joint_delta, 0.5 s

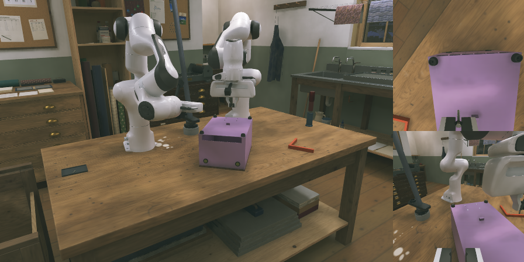R joints 13 10 -26 127 54 115 -149, 452 -265 312, -49 86 -13, 87 49 0, 15. L joints 39 13 4 108 -1 53 -6, 521 -71 297, 8 -7 -99, -76 -65 -2, 6. Camera 1519 -845 592, -82 48 -32, 51 86 -3

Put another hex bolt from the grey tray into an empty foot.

R412532450470358551399500 L485602471473511374531494
